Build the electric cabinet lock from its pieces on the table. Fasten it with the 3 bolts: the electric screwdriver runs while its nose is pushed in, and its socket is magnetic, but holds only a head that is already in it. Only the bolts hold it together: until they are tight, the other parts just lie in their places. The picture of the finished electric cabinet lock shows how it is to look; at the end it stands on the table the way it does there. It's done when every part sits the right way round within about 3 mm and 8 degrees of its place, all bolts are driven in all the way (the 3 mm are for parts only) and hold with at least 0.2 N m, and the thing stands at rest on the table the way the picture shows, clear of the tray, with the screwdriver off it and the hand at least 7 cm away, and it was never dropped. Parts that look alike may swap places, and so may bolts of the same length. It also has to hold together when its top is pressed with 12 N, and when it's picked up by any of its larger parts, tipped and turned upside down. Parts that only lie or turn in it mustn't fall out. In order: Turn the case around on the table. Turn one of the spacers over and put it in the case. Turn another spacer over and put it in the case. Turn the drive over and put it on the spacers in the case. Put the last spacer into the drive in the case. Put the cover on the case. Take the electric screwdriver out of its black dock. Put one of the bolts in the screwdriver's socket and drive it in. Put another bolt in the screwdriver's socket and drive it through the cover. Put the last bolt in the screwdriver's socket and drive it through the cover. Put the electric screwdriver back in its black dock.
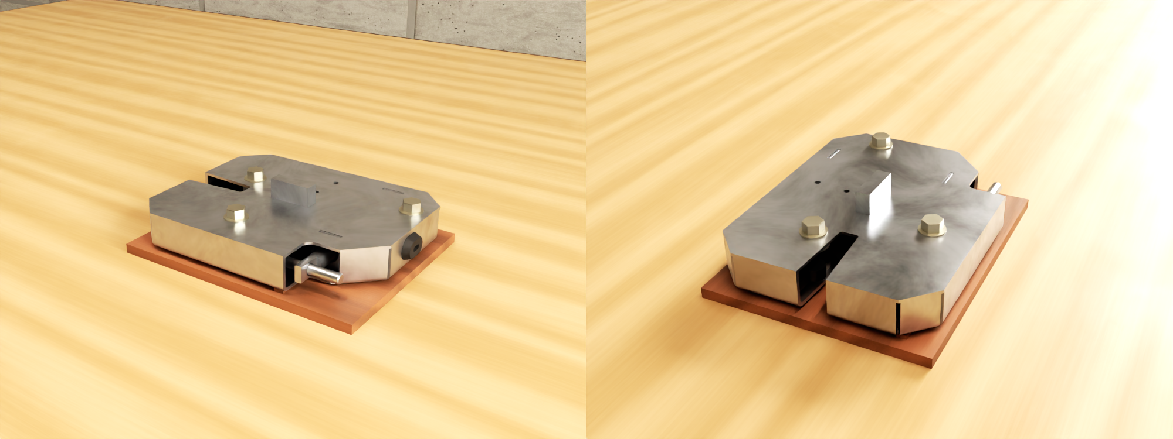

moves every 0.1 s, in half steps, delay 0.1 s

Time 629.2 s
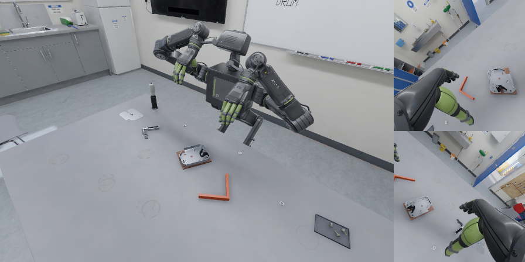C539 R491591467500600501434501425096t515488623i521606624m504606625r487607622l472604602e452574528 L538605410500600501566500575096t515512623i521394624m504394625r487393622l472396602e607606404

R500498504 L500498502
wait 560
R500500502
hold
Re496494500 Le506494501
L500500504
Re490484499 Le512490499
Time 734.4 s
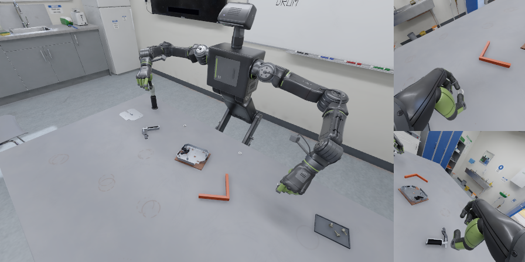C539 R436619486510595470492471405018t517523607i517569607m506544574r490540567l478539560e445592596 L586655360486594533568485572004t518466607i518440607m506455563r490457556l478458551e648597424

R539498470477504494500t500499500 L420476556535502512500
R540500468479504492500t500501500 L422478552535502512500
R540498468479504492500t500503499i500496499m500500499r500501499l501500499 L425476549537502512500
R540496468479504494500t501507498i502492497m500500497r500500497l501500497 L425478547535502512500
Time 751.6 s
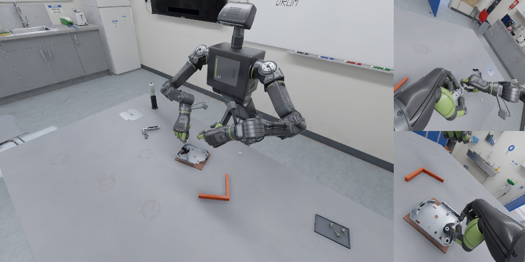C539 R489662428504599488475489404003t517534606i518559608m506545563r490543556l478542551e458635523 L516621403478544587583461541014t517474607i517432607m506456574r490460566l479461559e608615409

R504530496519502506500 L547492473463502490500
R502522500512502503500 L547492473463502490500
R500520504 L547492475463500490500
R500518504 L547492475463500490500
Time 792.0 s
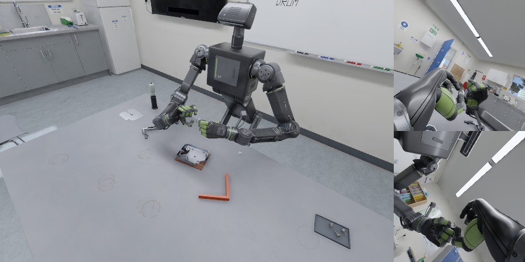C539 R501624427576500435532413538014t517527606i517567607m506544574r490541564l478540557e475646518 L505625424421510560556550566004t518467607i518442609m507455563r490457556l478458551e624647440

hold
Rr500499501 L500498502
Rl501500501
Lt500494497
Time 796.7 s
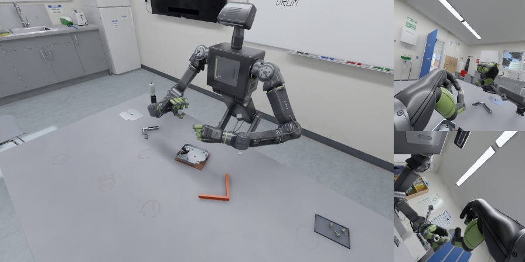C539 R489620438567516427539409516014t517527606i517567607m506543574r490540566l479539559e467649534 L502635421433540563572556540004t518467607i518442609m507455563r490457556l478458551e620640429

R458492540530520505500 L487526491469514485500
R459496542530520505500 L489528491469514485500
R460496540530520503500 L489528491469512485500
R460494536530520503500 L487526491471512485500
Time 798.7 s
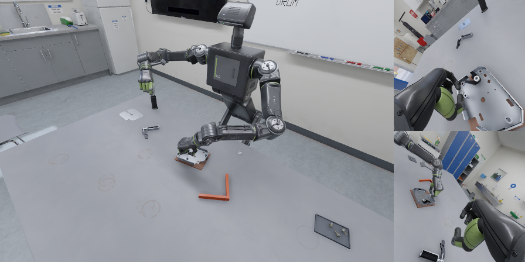C539 R439620478508596472516471406014t517527606i517567607m506543574r490540566l479539559e441600585 L491669412494600500590505457004t518467607i519442609m507455563r490457556l478458551e588624412

R460494532532520505500
R461496530530518505500 L502502500
R469498525524516504500
R480498518520512504500
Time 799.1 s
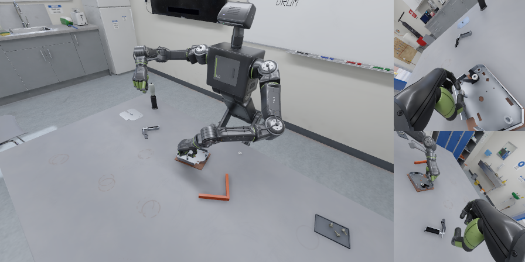C539 R429620485502600493503493400014t517527606i517567607m506543574r490540566l479539559e439597583 L491671412494600500590505457004t518467607i519442609m507455563r490457556l478458551e588625413

R491496509
hold
R504496500
R504496500500500500500
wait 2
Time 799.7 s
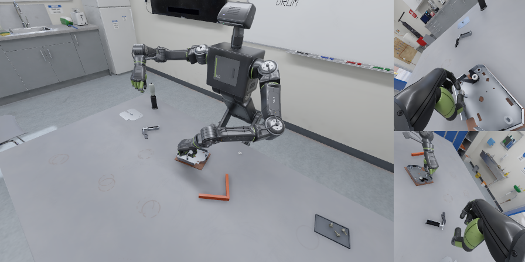C539 R427620487500600500499500400014t517527606i517567607m506543574r490540566l479539559e438597581 L491671412494600500590505457004t518467607i519442609m507455563r490457556l478458551e588625413

hold
Lt501495497i500508495
hold
Lt501495498
hold
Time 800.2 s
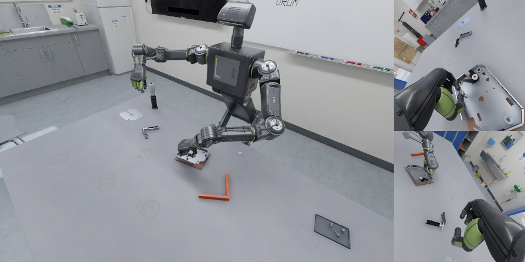C539 R427620487500600500499500400014t517527606i517567607m506543574r490540566l479539559e438597581 L491671412494600500590505457004t518467607i518442609m507455563r490457556l478458551e588625413

Lt500494497
hold
hold
hold
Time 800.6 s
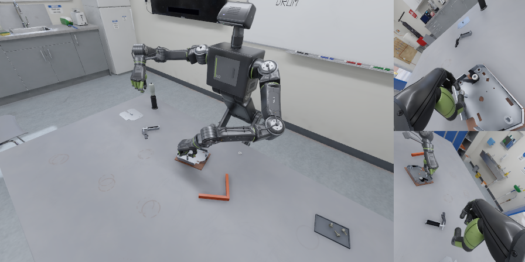C539 R427620487500600500499500400014t517527606i517567607m506543574r490540566l479539559e438597581 L491671412494600500590505457004t518467607i518442608m507455563r490457556l478458551e588625413

hold
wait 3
Li501507497
hold
hold
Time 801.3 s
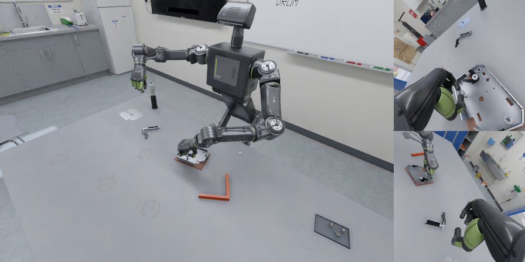C539 R427620487500600500499500400014t517527606i517567607m506543574r490540566l479539559e438597581 L491671412494600500590505457004t518467607i518442608m507455563r490457556l478458551e588625413

Li501506496
Lt500494497i501506497
Lt500495497i501505497
hold
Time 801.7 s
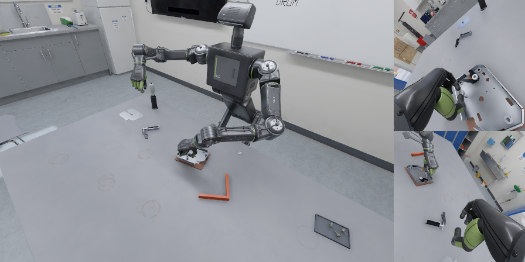C539 R427620487500600500499500400014t517527606i517567607m506543574r490540566l479539559e438597581 L491671412494600500590505457004t518467607i518442609m507455563r490457556l478458551e588625413

hold
hold
hold
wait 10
L502500500502500496500
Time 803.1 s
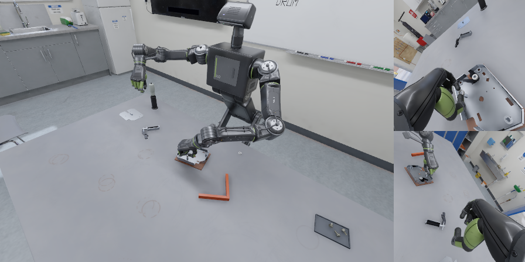C539 R427620487500600500499500400014t517527606i517567607m506543574r490540566l479539559e438597581 L491671412494600500590505457004t518467607i518442609m507455563r490457556l478458551e588625413

L500502500503500492500
L498502498505502490500
L498504498505502492500
L500506500502500496500
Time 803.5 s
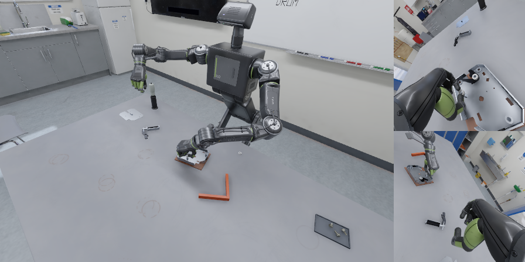C539 R427620487500600500499500400014t517527606i517567607m506543574r490540566l479539559e438597581 L491672411500600503590502457004t518467607i518442609m507455563r490457556l478458551e585624413

L502504500500500498500
L504504500
L502502500
L502502500
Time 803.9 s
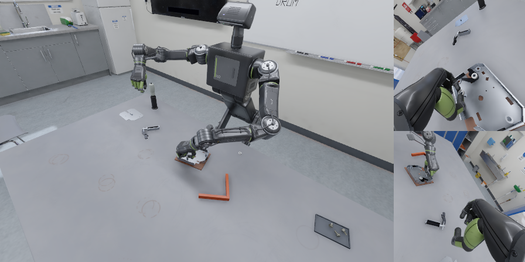C539 R427620487500600500499500400014t517527606i517567607m506543574r490540566l479539559e438597581 L491674411501600504590501457004t518467607i518442609m507455563r490457556l478458551e583624413

L502504500t500495497
hold
Lt500494497i501507497
Li501507496
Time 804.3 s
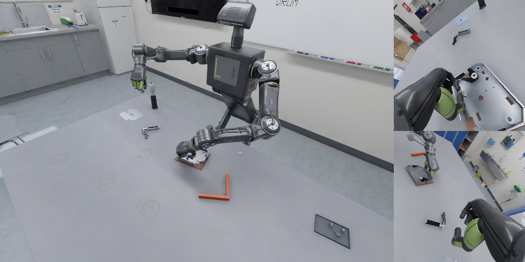C539 R427620487500600500499500400014t517527606i517567607m506543574r490540566l479539559e438597581 L490674411501600504590501457004t518467606i518442609m507455563r490457556l478458551e583624413

hold
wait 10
Li502508496
hold
hold
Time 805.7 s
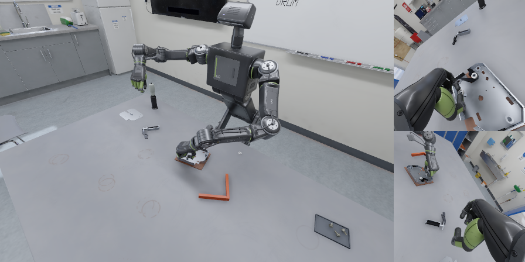C539 R427620487500600500499500400014t517527606i517567607m506543574r490540566l479539559e438597581 L490674411501600504590501457003t518467606i518441609m507455563r490457556l478458551e583625413

hold
hold
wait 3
Li501508495
hold
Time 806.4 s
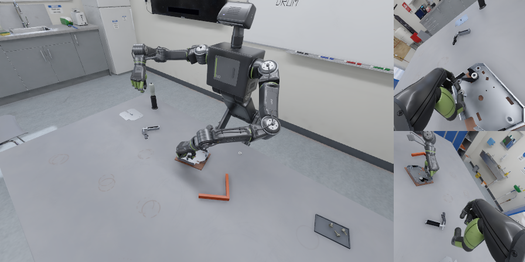C539 R427620487500600500499500400014t517527606i517567607m506543574r490540566l479539559e438597581 L490674411501600504590501457003t518466606i519441609m507455563r490457556l478458551e583624413

hold
hold
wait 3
L502498500504500504500
L502494500507500511500
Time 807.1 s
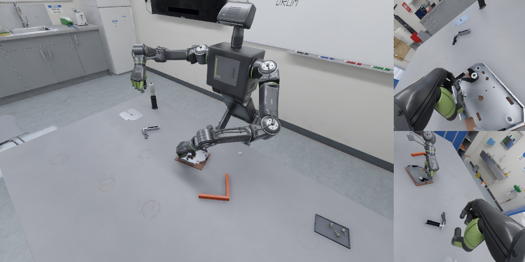C539 R427620487500600500499500400014t517527606i517567607m506543574r490540566l479539559e438597581 L490674411501600504590501457003t518467606i519441609m507455563r490457556l478458551e583624413

L504494498507500511500
L508496499505500509500
L506500499503500506500
L504502500
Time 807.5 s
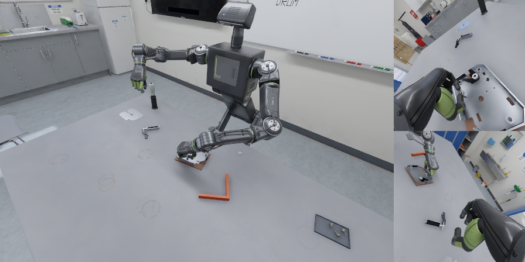C539 R427620487500600500499500400014t517527606i517567607m506543574r490540566l479539559e438597581 L491673411494600508590509457004t518467606i519442609m507455563r490457556l478458551e586626414

L504502500
L502502500
L502502502t501495498
hold
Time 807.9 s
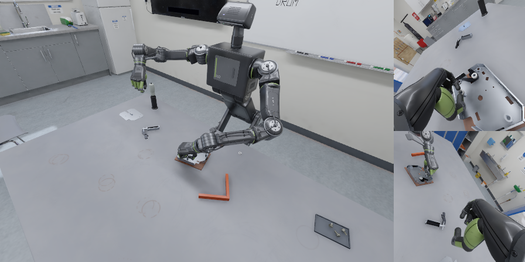C539 R427620487500600500499500400014t517527606i517567607m506543574r490540566l479539559e438597581 L491674411493599509590510457004t517467606i519442609m507455563r490457556l478458551e587627414

Lt501494497
hold
hold
hold
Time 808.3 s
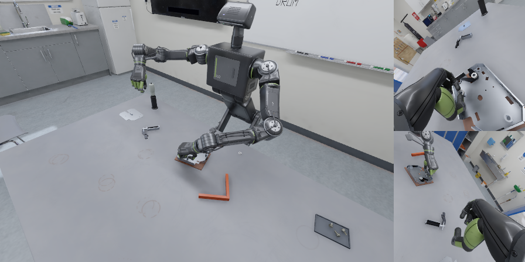C539 R427620487500600500499500400014t517527606i517567607m506543574r490540566l479539559e438597581 L491674411493599509590510457004t518467607i519442608m507455563r490457556l478458551e587627414

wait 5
Li501507497
hold
hold
Li501506496
Lt501495497i501506497
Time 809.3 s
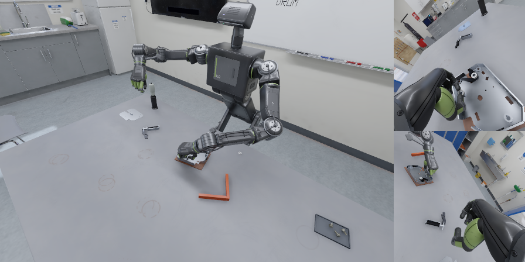C539 R427620487500600500499500400014t517527606i517567607m506543574r490540566l479539559e438597581 L491674411493599509590510457004t518467607i519442609m507455563r490457556l478458551e587627414

Li501505497
hold
hold
hold
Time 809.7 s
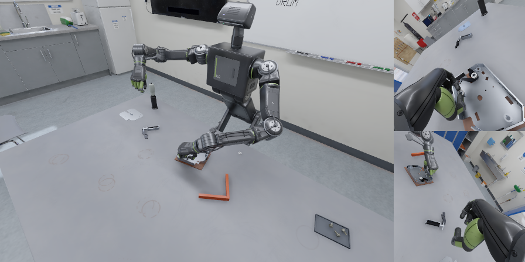C539 R427620487500600500499500400014t517527606i517567607m506543574r490540566l479539559e438597581 L491674411493599509590510457004t518467607i519442609m507455563r490457556l478458551e587627414

Lt501496497m500500501
Lr500500501
hold
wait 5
L502500500
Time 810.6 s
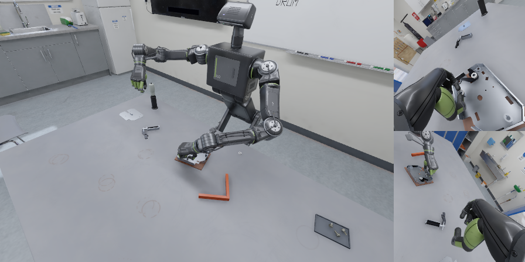C539 R427620487500600500499500400014t517527606i517567607m506543574r490540566l479539559e438597581 L491674411493599509590510457004t518467607i519442609m507455564r490457557l478458551e587627414

L502504502t501495497
L502508502
L502512502m500500499r500500499
L502514502t501494497i501507497
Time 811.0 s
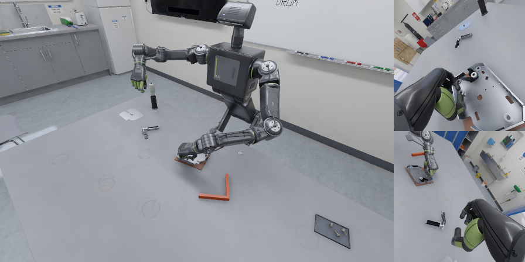C539 R427620487500600500499500400014t517527606i517567607m506543574r490540566l479539559e438597581 L491675411493599509590510457004t518467607i519442609m507455564r490457557l478458551e586627415

L502510502
L502506502
hold
Li501506497
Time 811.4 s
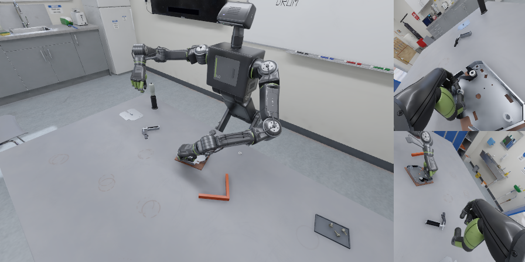C539 R427620487500600500499500400014t517527606i517567607m506543574r490540566l479539559e438597581 L491677411493599509590510457003t518467607i518442609m507455563r490457556l478458551e586628415

L502500502t501495497i501505497
hold
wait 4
Lt500498499i500503499
L504498502t500500501i500501500
